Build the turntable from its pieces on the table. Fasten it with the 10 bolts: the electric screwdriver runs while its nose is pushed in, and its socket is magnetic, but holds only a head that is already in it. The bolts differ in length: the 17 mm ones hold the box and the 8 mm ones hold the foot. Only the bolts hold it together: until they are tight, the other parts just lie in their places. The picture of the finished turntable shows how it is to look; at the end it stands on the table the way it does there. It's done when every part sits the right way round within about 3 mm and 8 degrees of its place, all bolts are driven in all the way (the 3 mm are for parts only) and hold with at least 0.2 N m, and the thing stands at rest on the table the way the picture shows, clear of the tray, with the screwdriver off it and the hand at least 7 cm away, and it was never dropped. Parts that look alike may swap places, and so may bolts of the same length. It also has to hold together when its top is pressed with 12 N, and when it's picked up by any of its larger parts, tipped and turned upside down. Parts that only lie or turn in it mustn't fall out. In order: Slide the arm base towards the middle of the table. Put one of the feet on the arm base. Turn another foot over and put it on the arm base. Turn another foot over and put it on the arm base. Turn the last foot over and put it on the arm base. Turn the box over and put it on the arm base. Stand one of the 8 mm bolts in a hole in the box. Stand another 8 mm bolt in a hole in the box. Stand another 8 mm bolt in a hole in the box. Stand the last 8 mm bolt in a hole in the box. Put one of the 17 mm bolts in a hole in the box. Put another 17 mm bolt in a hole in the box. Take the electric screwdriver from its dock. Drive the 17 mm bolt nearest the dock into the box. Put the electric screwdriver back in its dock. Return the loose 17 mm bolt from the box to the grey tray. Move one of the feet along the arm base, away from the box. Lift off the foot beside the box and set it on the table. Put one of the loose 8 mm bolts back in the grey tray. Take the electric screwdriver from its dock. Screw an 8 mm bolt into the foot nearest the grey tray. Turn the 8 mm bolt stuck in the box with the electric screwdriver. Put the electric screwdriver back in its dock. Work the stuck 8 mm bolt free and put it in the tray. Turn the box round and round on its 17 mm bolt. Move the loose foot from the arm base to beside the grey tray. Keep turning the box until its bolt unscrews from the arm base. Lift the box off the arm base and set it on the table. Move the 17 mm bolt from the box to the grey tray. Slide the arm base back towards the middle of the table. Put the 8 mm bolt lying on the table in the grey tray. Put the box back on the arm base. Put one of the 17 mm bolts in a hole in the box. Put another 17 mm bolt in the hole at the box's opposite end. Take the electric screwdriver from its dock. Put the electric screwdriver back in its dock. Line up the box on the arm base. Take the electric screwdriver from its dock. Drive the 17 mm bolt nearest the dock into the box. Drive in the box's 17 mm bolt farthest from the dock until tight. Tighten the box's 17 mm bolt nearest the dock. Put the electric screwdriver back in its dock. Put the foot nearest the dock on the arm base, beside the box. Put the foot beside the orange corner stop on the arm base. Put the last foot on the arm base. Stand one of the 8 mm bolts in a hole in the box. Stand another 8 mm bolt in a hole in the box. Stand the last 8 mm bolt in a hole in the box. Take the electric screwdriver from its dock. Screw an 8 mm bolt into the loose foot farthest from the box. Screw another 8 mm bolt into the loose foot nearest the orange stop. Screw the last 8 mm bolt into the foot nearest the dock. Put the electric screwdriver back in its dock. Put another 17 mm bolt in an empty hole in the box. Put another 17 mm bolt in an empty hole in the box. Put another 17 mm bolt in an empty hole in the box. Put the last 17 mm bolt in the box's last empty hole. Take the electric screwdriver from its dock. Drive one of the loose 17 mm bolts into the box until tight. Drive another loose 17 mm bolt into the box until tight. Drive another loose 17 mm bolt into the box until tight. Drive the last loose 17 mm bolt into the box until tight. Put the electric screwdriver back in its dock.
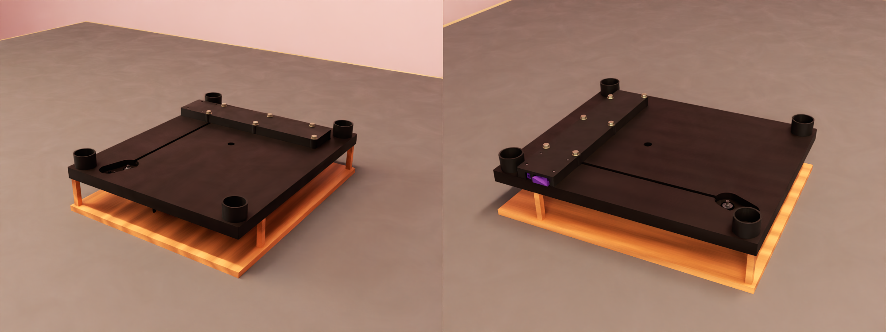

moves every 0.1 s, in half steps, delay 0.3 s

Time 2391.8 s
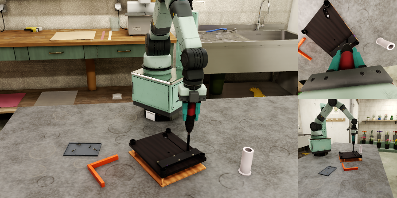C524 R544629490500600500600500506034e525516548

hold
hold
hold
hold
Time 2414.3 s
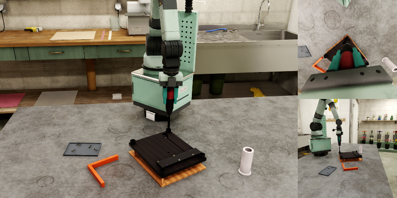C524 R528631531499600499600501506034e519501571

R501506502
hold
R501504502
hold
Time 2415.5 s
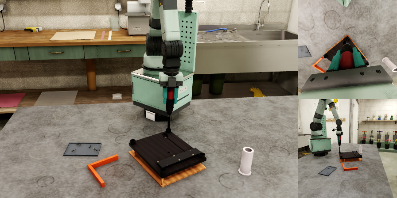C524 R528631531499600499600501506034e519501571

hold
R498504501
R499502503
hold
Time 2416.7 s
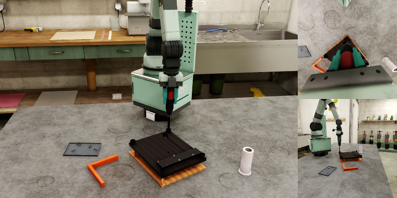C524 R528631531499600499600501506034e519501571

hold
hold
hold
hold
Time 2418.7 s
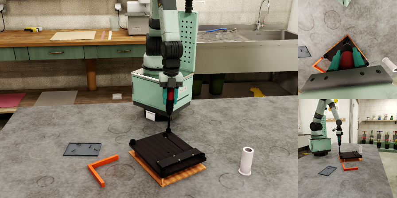C524 R528631531499600499600501506034e518501570

hold
hold
R499506503
hold
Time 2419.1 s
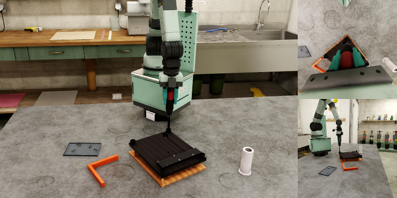C524 R528631531499600499600501506034e518501570

R501504502
hold
hold
hold
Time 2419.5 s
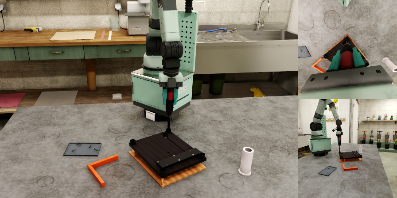C524 R528632531499600499600501506034e518501570

hold
hold
hold
hold
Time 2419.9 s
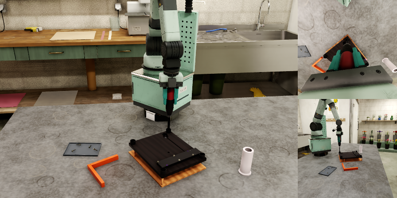C524 R528632531499600499600501507034e518501570

R498504501
hold
hold
R501504502
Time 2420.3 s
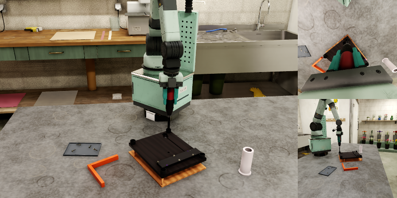C524 R528632531499600499600501508034e518501570

hold
hold
hold
hold
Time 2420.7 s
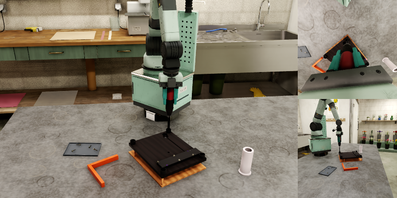C524 R528632531499600499600501506034e518501570

hold
hold
hold
hold
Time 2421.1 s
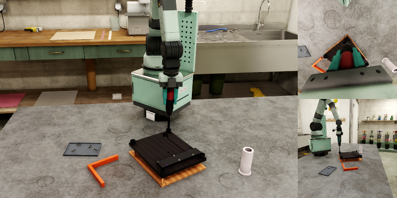C524 R528632531499600499600501507034e518501570

hold
hold
R500504500500498500500
R500502500502496499500
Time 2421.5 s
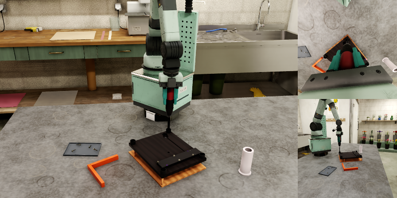C524 R528632531499600499600501506034e518501570

R500484500
R501466502500498500500
R499470503
R500484500
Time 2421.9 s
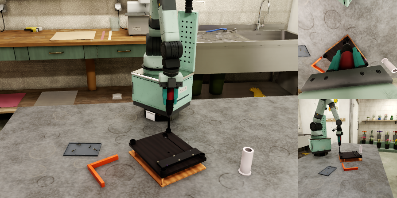C524 R528631531500600499600500509034e517501571

hold
hold
hold
hold
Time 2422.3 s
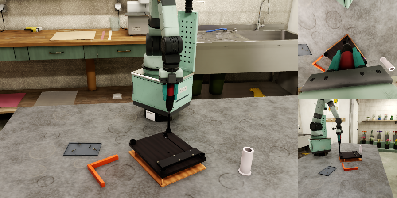C524 R528627531500600499600501509034e517499575

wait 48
R500502500
R500508500
R500510500498500501500
R500510500
R500506500
R499504498
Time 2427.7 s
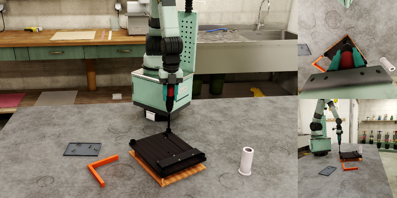C524 R528628532499600499600501509034e517500573

R499502498
hold
hold
hold
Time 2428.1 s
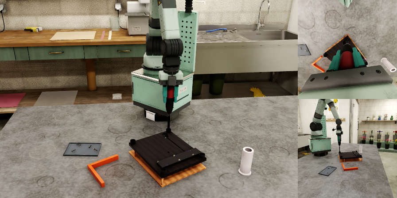C524 R528630531499600498600501509034e517500572

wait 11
R501498502
hold
R501500502
R500502500
R500504500
R500504500
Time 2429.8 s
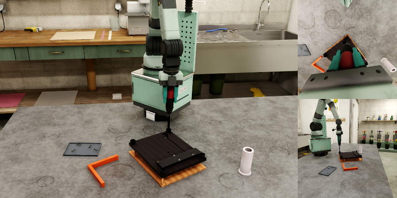C524 R528630532499600498600501509034e517500572

hold
R500500500
hold
hold
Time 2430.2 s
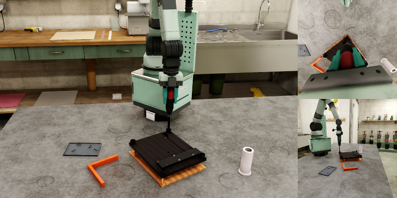C524 R528631532499600498600501509034e517501571

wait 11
R500500500
hold
hold
hold
hold
hold
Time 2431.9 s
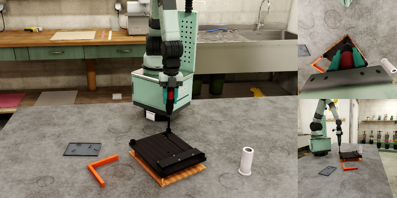C524 R528631532499600498600501509034e518501571

hold
hold
hold
hold
hold
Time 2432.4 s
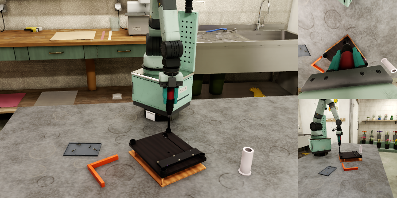C524 R528631532499600498600501509034e518501571

hold
hold
hold
hold
hold
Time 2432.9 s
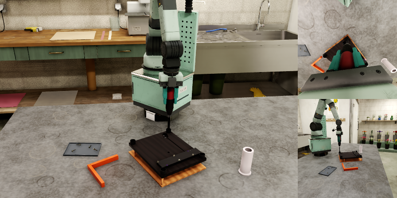C524 R528631532499600498600501509034e518501571

hold
hold
hold
hold
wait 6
